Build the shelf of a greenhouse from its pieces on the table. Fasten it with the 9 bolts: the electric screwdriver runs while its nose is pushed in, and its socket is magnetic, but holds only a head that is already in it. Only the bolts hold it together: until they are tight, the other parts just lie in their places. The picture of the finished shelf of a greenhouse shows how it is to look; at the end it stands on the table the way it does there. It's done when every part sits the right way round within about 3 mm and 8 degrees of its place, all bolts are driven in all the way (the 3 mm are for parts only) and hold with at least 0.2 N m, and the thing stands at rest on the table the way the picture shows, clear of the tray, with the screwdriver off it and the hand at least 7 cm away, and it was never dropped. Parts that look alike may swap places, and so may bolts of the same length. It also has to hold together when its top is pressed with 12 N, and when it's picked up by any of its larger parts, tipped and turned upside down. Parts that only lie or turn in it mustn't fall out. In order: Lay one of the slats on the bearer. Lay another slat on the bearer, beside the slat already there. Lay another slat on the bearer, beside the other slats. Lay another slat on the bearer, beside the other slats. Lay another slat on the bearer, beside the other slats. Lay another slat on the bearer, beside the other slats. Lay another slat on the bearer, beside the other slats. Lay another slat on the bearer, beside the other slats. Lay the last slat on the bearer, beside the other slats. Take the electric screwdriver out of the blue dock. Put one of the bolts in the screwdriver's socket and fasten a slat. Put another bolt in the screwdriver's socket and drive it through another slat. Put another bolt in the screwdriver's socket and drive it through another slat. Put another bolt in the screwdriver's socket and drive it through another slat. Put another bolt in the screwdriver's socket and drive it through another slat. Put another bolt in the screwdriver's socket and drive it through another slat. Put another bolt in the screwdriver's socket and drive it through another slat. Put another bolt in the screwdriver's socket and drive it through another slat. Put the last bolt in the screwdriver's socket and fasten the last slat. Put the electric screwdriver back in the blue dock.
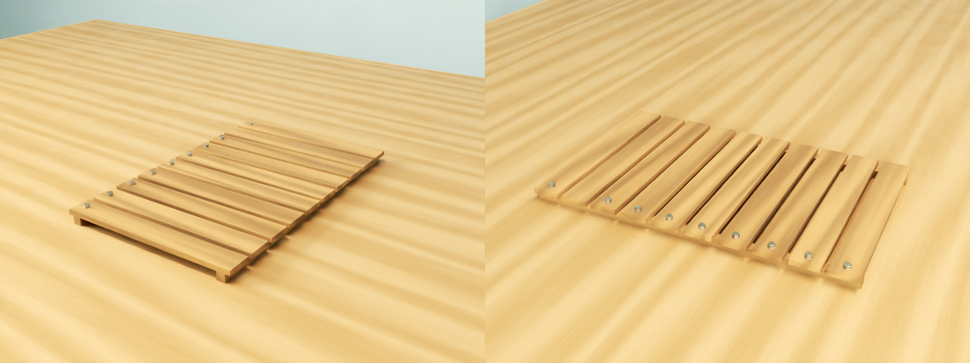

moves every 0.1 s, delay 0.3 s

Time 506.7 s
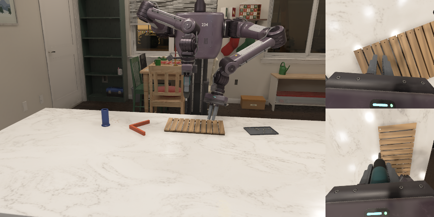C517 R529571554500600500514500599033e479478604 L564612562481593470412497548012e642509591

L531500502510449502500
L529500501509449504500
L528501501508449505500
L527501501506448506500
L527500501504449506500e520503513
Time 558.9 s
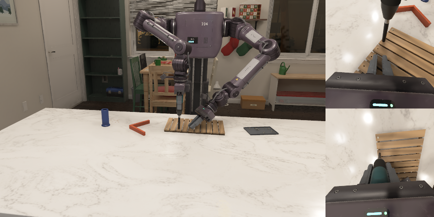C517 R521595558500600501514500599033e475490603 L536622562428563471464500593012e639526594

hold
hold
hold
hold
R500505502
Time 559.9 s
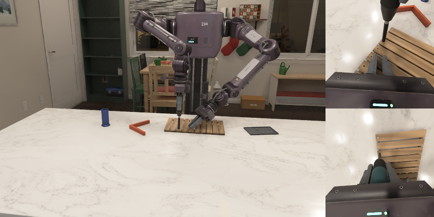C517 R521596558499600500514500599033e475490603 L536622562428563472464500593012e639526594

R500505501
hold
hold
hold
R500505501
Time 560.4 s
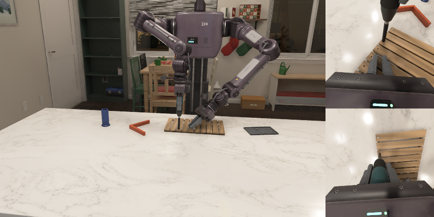C517 R521596558499600501514499599033e475490603 L536622562428563472464500593012e639526594

hold
R500505502
R499505502
hold
hold
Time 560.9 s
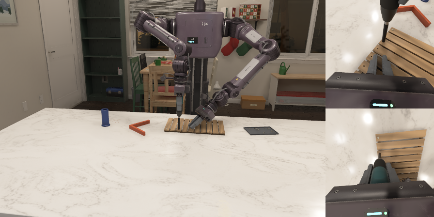C517 R521596558499600501514499599033e475491603 L536622562428563472464500593012e639526594

hold
hold
R500505502
hold
hold
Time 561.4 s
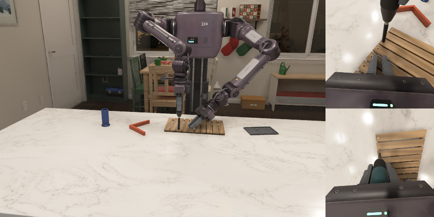C517 R521596558500600501514499599033e475491603 L536622562428563472464500593012e639526594

R500505501
hold
hold
hold
hold
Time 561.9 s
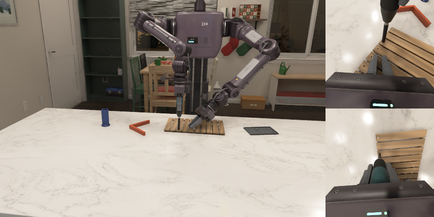C517 R521596558500600501514500599033e475491603 L536622562428563472464500593012e639526594

hold
hold
hold
hold
hold
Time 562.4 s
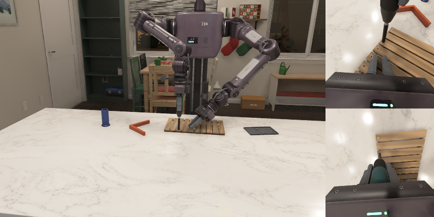C517 R521597558499600501514499599033e475491603 L536622562428563472464500593012e639526594

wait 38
R500503501
R500500501
R501496501
R501492501
R501488501
R501482501 L502503502
R500479501 L502498503
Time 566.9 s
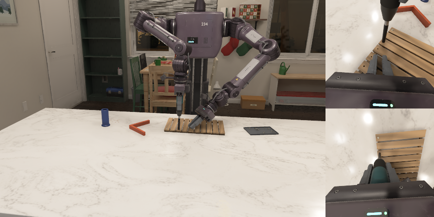C517 R521596558499600501514499599033e475490603 L536622561428563472464500593012e639526594

R502476500e503486501 L505491503501500498500
R506473498 L510480501502500495500
R510471496 L521476501503500491500
R513470495 L536479503505500485500
R513472495 L548486505507500480500
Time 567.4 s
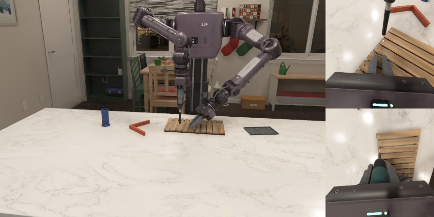C517 R522585557500600501514499599033e473485604 L537620562429565473464500593012e640524594

R509478496 L555493504508501477500
R505486497 L558499504509502476500
R501494500 L558500504509503475500e501482499
R499498501 L558501505508505475500
L558501506508506476500
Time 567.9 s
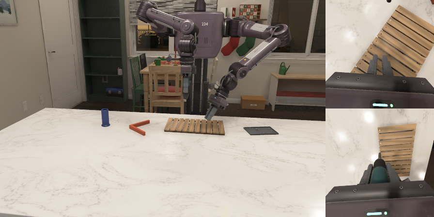C517 R529572554500600501514499599033e478478604 L561612564454587482465501594012e650507594

L559501506506505479500e500496500
L558499505504505484500
L558499505503506490500e521503514
L556501504502506495500
L553504505500505498500e530505525
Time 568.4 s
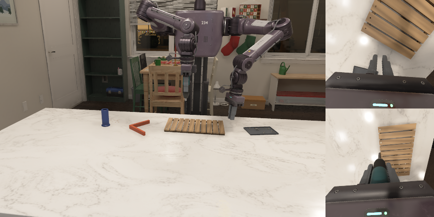C517 R529571554500600501514499599033e479477604 L589612566490599497472500596012e652499595

Re504497499 L550510505500505499500e526508526
L543516505500504499500
R499498501499500500500 L531515503500503499500
L518511502500502500500
L507503501
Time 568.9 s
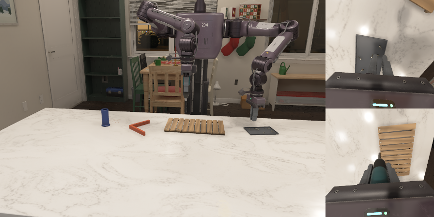C517 R529571554500600501514499599033e479478604 L622615569499600500483500599012e667502608

hold
hold
L500499501
hold
hold
hold
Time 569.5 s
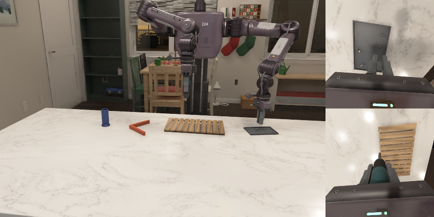C517 R529571554500600500514500599033e479477604 L629619570499600500486500599012e670503612

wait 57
L499499501500500500497
L495504501500500500508
L491509500
L492510499499501499508
L496510499
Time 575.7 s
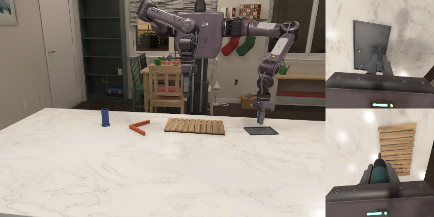C517 R529571554500600500514500599033e479477604 L629619570499600500485499599012e670503612

L498508500500500500500
L500505501
L499503501
L499502501
L499501501
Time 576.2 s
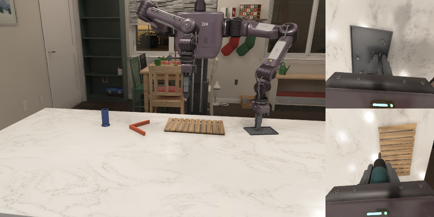C517 R529571554500600500514500599033e479477604 L626625569500600500486500599009e666505608

hold
L499501501
L499501501500500500497
hold
hold
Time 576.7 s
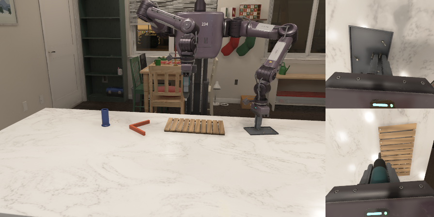C517 R529571554500600500514500599033e479477604 L626626569500600500486500599009e666506608

hold
L500501501
L500501501500500500497
hold
hold
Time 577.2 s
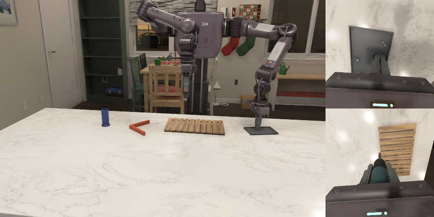C517 R529571554500600500514500599033e479477604 L626627569500600500486500599003e666506608

L500501502500500500508
hold
hold
hold
hold
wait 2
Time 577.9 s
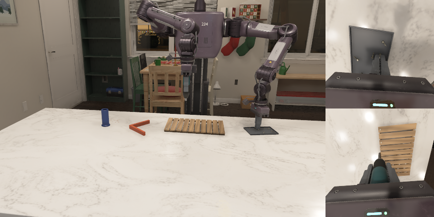C517 R529571554500600500514500599033e479477604 L626627569500600500486500599002e666506608

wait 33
L500499501
L499495501
L496488501
L488476500499499500500
L478469499
R499498502 L467471498500498500500
L458478496500497501500
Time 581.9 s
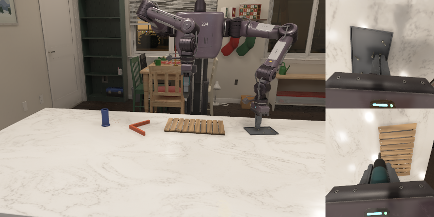C517 R529571554500600500514500599033e479477604 L625625569500600500486499599002e666505608

L450487495499497507500
L445493496498497514500e489503491
L440496496496497523500
L438497494494496531500
L438496494493496534500
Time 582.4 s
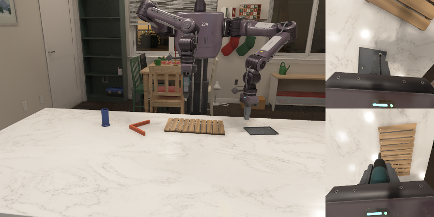C517 R529571554500600500514500599033e479477604 L609612566497600499482500598002e662503603

L440494493492497535500
L440494493491497536500
L441493492490496536500e492533502
L441493493490497535500
L444494494490498534500
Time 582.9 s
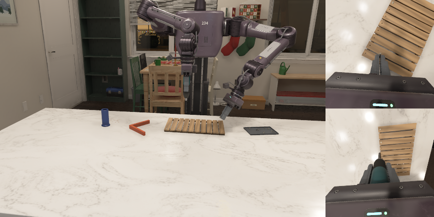C517 R529571554500600500514500599033e479476604 L573610562445583487476499597002e663511607

L448497495491499532500
L453500495492499528500
L462502495494499519500
L471503496496499511500
L481501497497499505500
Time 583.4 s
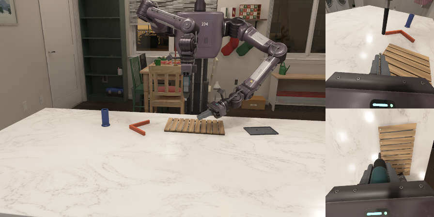C517 R529571554500600500514500599033e479477604 L542608557409531474472499596002e652533607

L490500499
L497500500
L499500501500500500500
hold
L500499501
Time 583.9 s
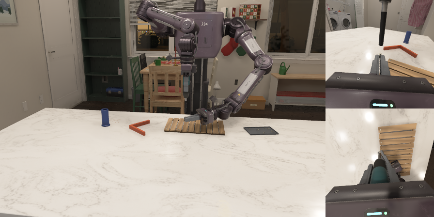C517 R529571554500600500514500599033e479477604 L528609554405510472471500596002e638546608

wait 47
R499500502
R499504502
R500507501
R500507501
R500505502
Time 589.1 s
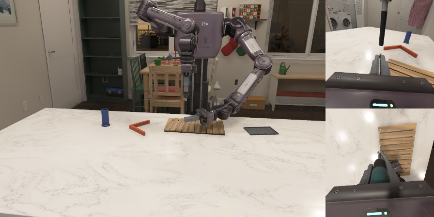C517 R529571554500600500514500599033e479477604 L528609554405510472471500596002e638547608

R499503502
R499501501
R499501501
R500501501
hold
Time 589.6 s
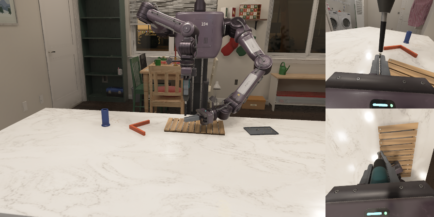C517 R529575554500600500514500599033e479479604 L528609554405510472471500596002e638547608

R500500501
hold
hold
R499499502
R499500502
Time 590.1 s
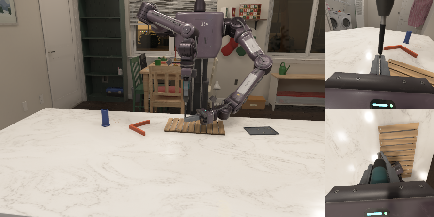C517 R529576554500600500514500599033e479480603 L528609554405510472471500596002e638547608

hold
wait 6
L500498501500500501500
hold
hold
hold
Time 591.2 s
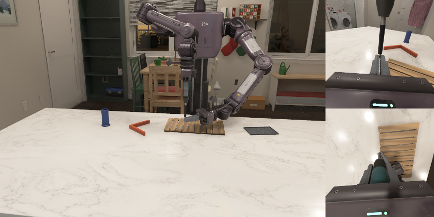C517 R529577554500600500514500599033e479480603 L528609554405511472471500596002e638547608

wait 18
R499501501
R499503502
R500503502
R500503502
R500503502
R499504502
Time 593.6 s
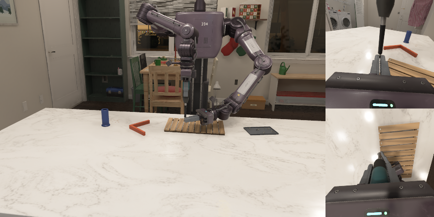C517 R529577554500600500514500599033e479481603 L528609554405511472471500596003e638547608

R499504502
L499496501499500501508
hold
R500500502 L499498501500500501508
R500499502
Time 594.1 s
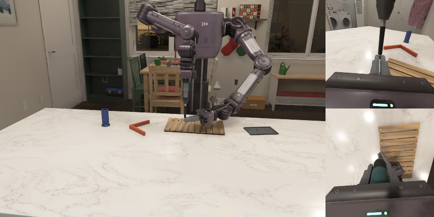C517 R528578554500600500514500599033e479481603 L528609554405511472471500596003e638547608

R500498502
R500497502
R500497502 L500498502
hold
hold
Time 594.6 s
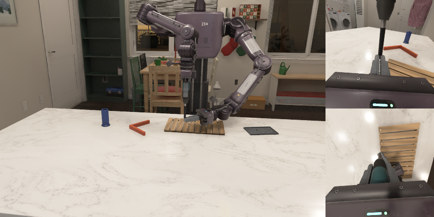C517 R528578554500600500514500599033e479481603 L528609554405510472472500596002e637547608

L500500501
hold
hold
hold
hold
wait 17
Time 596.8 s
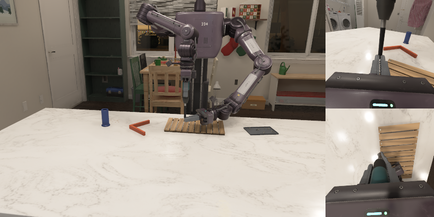C517 R528578554500600500514500599033e479481603 L528609554405510472472500596002e637547608

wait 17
L500499501500500499514
L500499501500500499510
hold
hold
R500498501 L501499502
R500497501 L507498504
R500495502 L514498506500500499500
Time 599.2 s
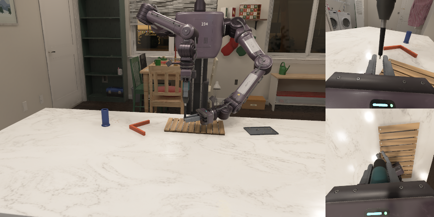C517 R528578554500600500514500599033e479481603 L528609554405510472472500596012e638546608

R500493502 L520501508501499494500
R500493502 L521505508504498487500
R500494501 L518511508506497480500
R499496501 L515516508508496474500
R499502503 L514517508509496472500
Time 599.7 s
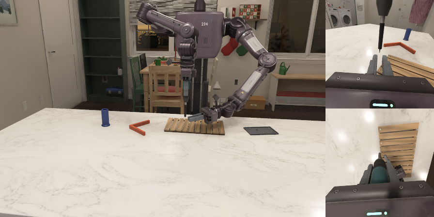C517 R529576554500600500514500599033e479480603 L535609556406517471470500596012e643544608

R499508505 L514516507508497475500
R500513506 L510514506505498483500
R501515506 L505512504503499491500
R502514506 L501510502
R502513506 L500507500
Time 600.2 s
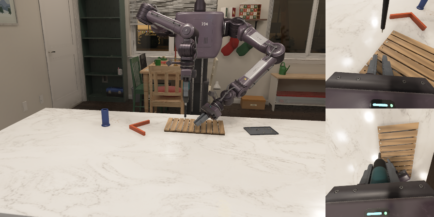C517 R529578555500600500514500599033e479481603 L543618560425560471464500593012e651531604

R501511504 L500505501
R500509502 L500504501
R499507501
R499504501 L500504502
hold
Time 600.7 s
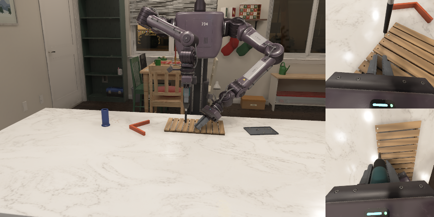C517 R530585557500600500514500599033e479485602 L544622560428564472464500593012e649531603

hold
hold
hold
hold
hold
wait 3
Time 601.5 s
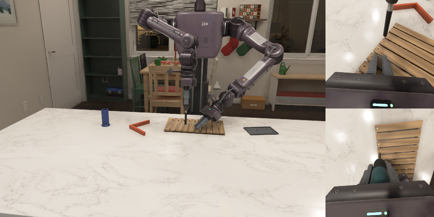C517 R530588557500600500514500599033e479487602 L543622560428563471463500593012e649531603

hold
hold
hold
hold
hold
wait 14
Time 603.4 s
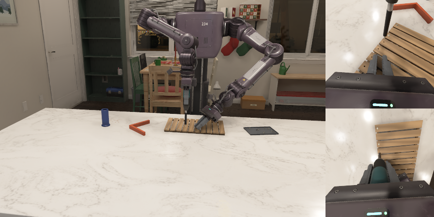C517 R530588557500600500514500599033e479487602 L543622560428563471463500593012e649531603

hold
hold
hold
hold
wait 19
R499499501
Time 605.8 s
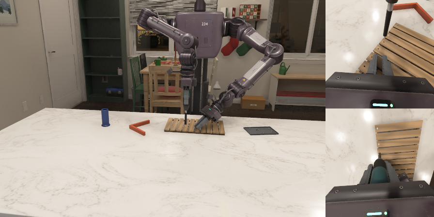C517 R530588557500600500514500599033e479487602 L543622560428563471463500593012e649531603

R499502501
R498504501e504501499
R498505501 Le496500497
R499504501
R499504502
R499503502
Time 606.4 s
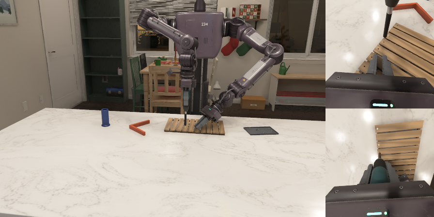C517 R529589557500600500514500599033e479487602 L543622560428563471463500593012e649532603

R499501501
R499501501
hold
R499500501
R499500501
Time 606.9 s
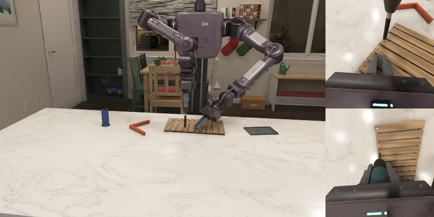C517 R529592557500600500514500599033e480488602 L543622560428563471463501593012e649531602

R499501501
R500501501
R500501501
hold
hold
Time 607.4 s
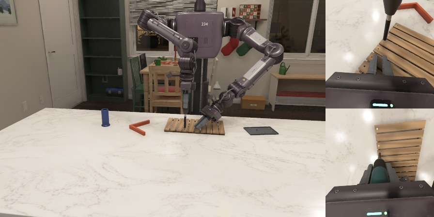C517 R529593557500600500514500599033e480489602 L543622560428563471463501593012e649531602

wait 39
R500499500
hold
R501499500
R501498500
hold
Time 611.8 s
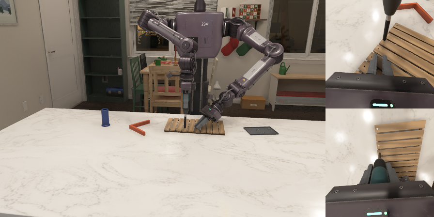C517 R529593557500600500514500599033e480489602 L543622560428563471463500593012e649531602

R501498500
R501499500
R500500501
R499501502
R499501502
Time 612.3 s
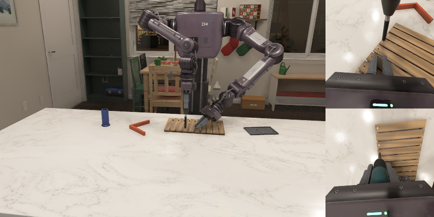C517 R529593556500600500514500599033e481489601 L543622560428563471463501593012e649531602

hold
hold
hold
hold
hold
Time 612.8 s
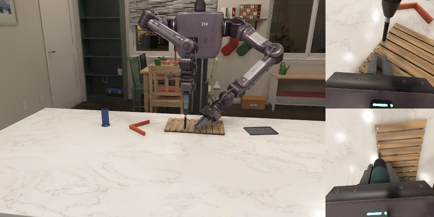C517 R529594557500600500514500599033e481490601 L543622560428563471463501593012e649531602

hold
hold
hold
hold
hold
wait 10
